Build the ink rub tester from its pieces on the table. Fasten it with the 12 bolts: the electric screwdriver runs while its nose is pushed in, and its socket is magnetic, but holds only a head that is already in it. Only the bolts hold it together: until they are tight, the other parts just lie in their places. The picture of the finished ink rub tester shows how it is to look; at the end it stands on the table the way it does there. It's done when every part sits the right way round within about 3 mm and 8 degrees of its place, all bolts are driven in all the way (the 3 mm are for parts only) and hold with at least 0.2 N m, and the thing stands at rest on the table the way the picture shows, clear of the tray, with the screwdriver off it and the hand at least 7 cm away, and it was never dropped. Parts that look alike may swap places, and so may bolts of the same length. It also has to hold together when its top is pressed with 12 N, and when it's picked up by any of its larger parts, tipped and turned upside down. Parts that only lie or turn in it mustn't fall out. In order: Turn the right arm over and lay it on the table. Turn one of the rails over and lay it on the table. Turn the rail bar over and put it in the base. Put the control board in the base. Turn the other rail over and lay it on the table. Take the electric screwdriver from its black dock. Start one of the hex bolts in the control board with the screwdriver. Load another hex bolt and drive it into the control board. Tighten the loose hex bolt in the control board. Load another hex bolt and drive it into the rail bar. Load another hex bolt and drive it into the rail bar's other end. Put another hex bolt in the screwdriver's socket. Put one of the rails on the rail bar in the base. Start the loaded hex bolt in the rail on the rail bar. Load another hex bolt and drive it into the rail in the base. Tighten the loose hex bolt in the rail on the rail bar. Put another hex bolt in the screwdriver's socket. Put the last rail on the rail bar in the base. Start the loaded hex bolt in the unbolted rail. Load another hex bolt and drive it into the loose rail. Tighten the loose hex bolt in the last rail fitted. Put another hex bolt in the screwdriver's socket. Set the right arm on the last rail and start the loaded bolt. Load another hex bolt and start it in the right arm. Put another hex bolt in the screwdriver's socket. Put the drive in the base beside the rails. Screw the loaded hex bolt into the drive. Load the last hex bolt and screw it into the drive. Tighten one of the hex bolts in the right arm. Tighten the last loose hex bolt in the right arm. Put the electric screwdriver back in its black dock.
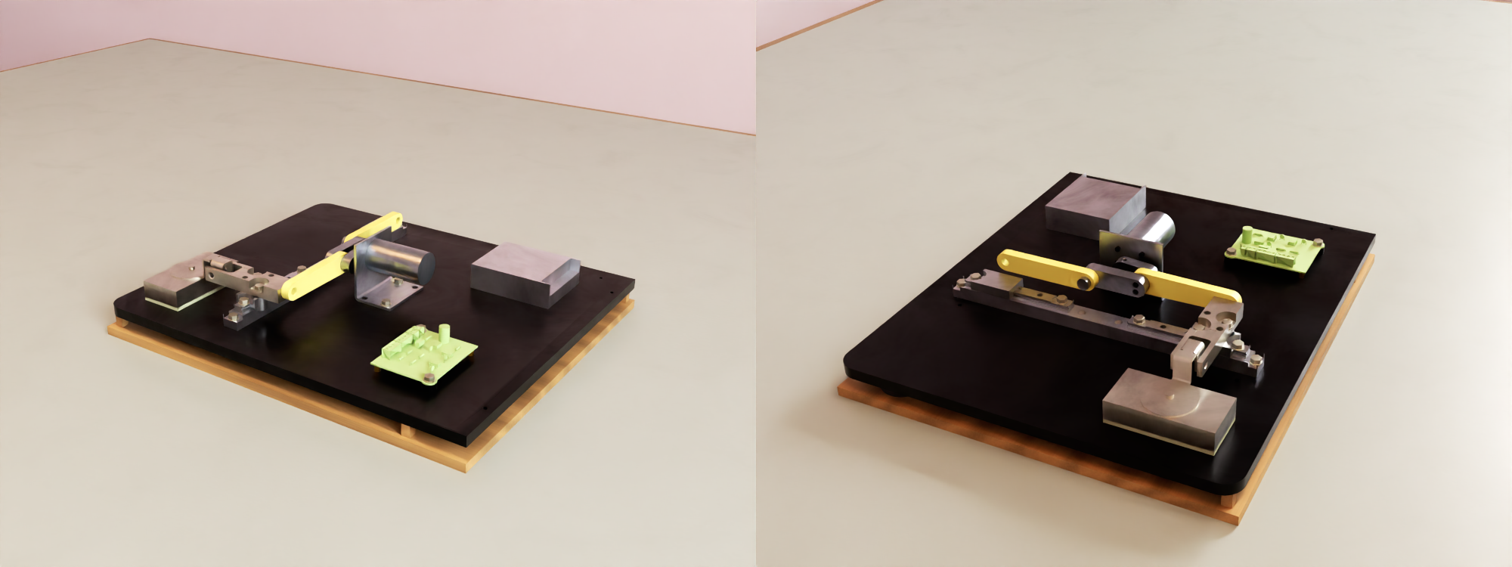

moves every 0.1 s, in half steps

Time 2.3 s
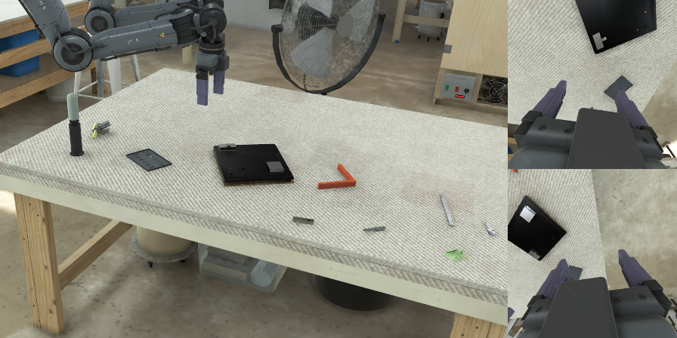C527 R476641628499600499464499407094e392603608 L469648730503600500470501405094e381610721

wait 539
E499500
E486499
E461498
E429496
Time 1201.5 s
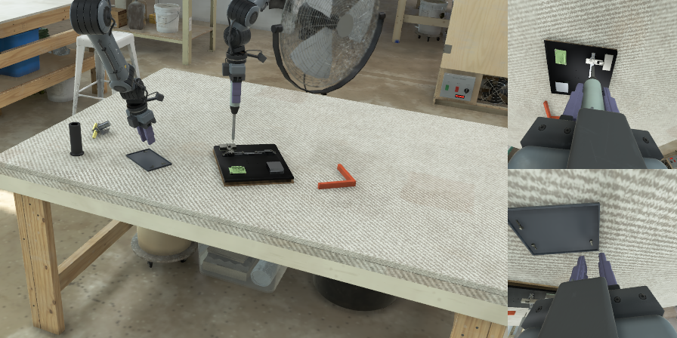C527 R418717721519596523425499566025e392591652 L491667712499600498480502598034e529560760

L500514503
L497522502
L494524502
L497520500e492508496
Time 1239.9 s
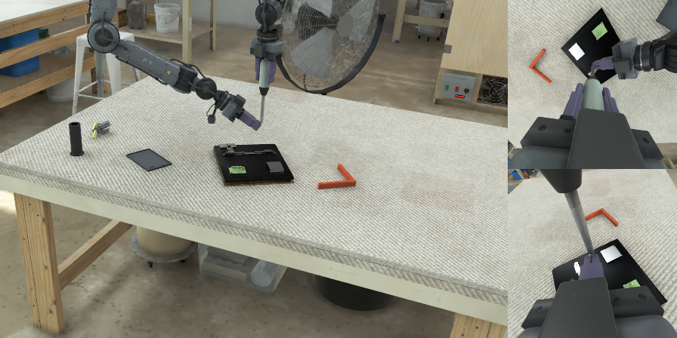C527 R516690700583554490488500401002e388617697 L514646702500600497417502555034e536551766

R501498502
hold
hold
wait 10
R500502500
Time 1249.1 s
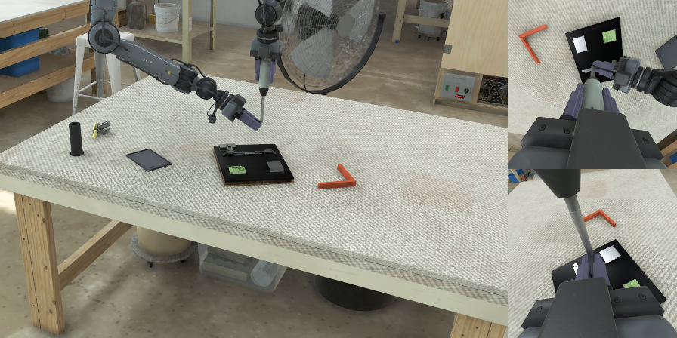C527 R516690700583554487485500401016e388617698 L513647701501600498401502517034e536551766

R497502500
R488508501
R474512505503502500500
R454516504508504501500
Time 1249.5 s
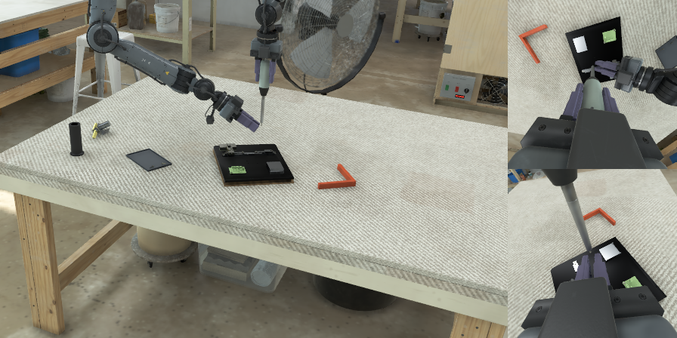C527 R513691700583554487484501401011e386617699 L513646701501600498401502517034e536551765

R434518504517512503500e451492501 L496500501
R415514506528522504500 L491504502500504500500
R403508507538528507500 L479512505500510500500
R398508506542530509500 L462520508500518500500
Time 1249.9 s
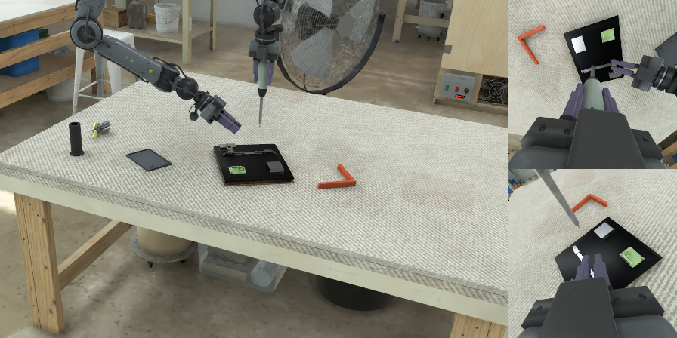C527 R495695702579560487470519407011e372614701 L511648702501600498402502520034e535552765

R398506500542532506500 L447526509500524500500
R400506499542532506500 L435532513500530500500e484514485
R403508499542534509500 L426538517500534500500
R413510500542534509500 L423540517500534500500
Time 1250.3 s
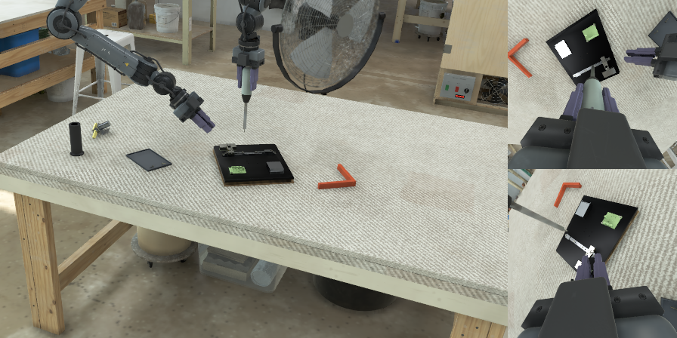C527 R472696703572569488447544428011e355608704 L497656705501600497409502541034e532556762

R423512500540534508500 L435540513500528500500
R430512496539536509500 L457540509500518500500
R439514498538538512505 L479536505500510500500
R448518496538538512500 L492526503
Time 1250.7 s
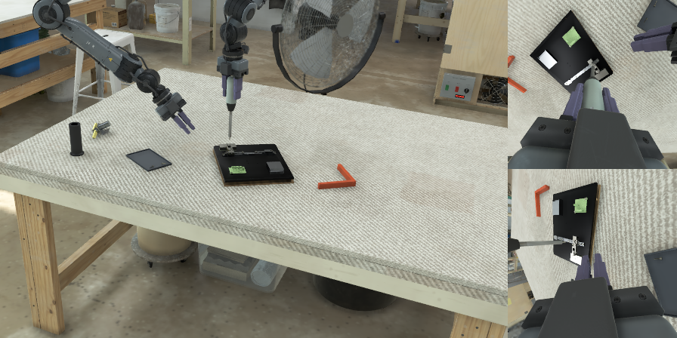C527 R456699703564577492427556461011e345602708 L487665708500600497417502555034e527562759

R455520496537538513504e483490510 L500516500
R462520493535538514500 L500506500
R470522490535540514506
R476524491533542515500
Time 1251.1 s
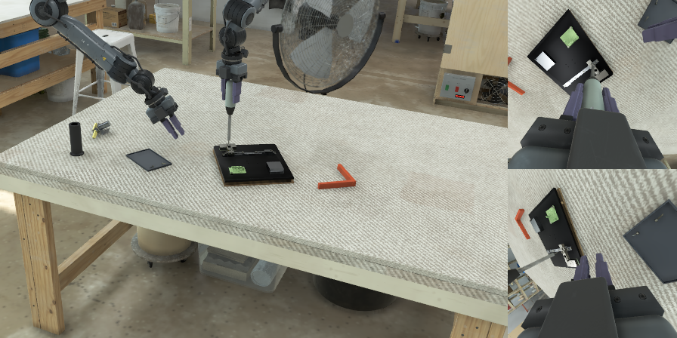C527 R448703702554584496416554501016e343601711 L486667708501600497417502555034e526563759

R480526490535542517503
R481526491535540517500
R483526490533540518500
R484524492533542518500
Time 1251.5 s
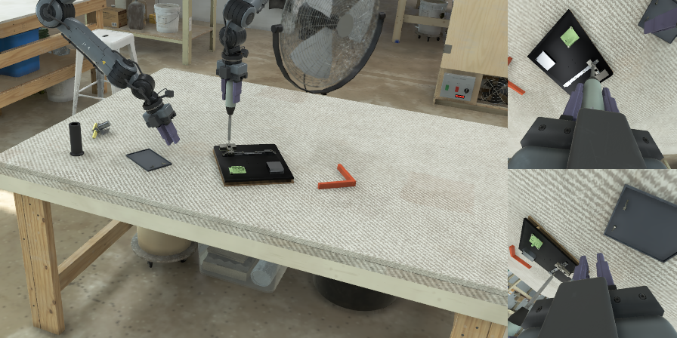C527 R443709701542591504416537540019e347604715 L487667708501600497417502555034e526563759

R484524492533542518504
R482526493535542517500
R485524493533540515500
R486520495529536516500
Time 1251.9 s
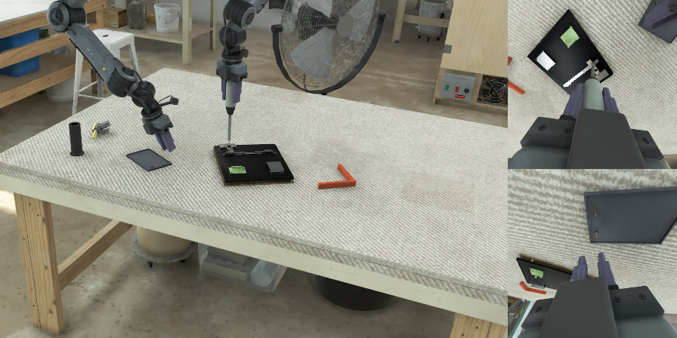C527 R440714699534593515431513571023e355609719 L487667708501600497417502555034e526563759

R489514495524528512500e526514498
R492508496516518508500
R495504496509510506504
hold
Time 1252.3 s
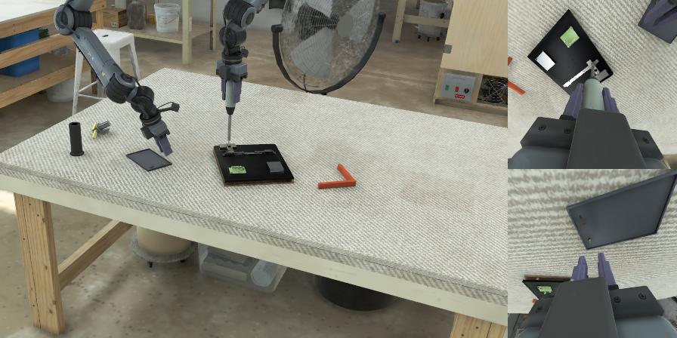C527 R438716699530593523443498582023e359611719 L487667708501600497417502555034e526563759

R500500500500502500500
hold
R500500500500500500497
hold
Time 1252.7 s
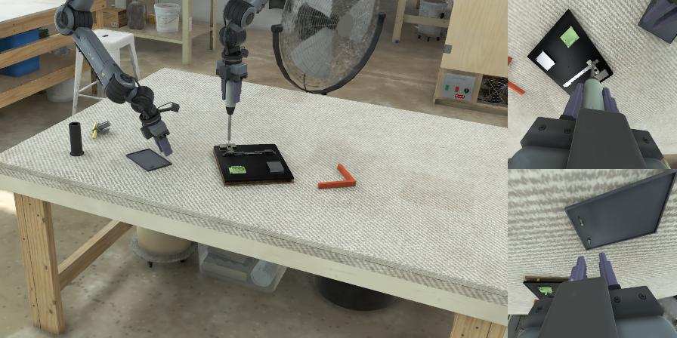C527 R438716699530593523444498583027e359611719 L487667708501600497417502555034e526563759

hold
R500500500500500500507
hold
hold
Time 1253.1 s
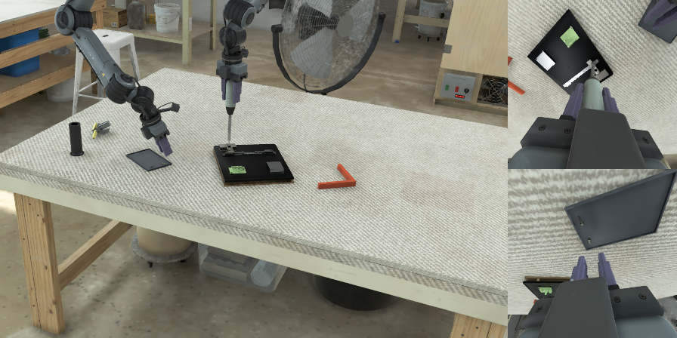C527 R438716699530593523444498583024e359611719 L487667708501600497417502555034e526563759

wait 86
R499502498500500500494 L500500500
R499512498 L502508499
R502522499500500500485 L502516499e495502496
R501530502500502500500 L502522499
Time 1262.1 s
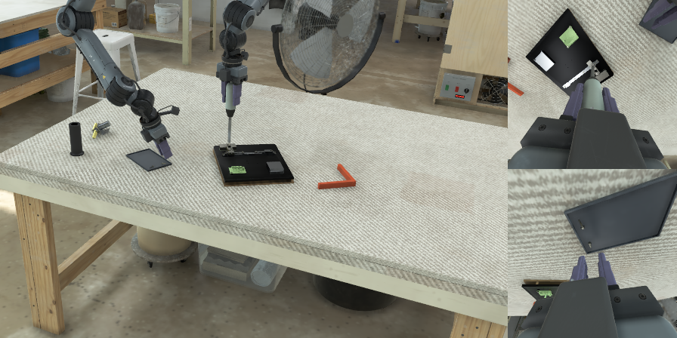C527 R438720699530593523444498583017e360611718 L487670708501600497417502555034e526564759

R498532501 L502522499
R498524501 L500518500
R500514500 L500512500
hold
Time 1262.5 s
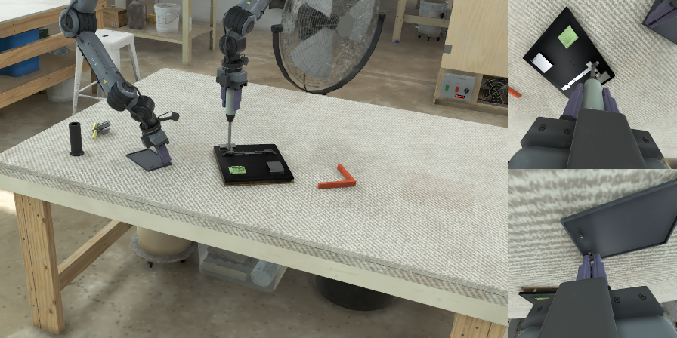C527 R438724699530593522445498583007e363612718 L487674708501600497417502555034e524566759

hold
R500500500
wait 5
R500502500 L503500500
R501504502 L504502499
R501506502 L503504500
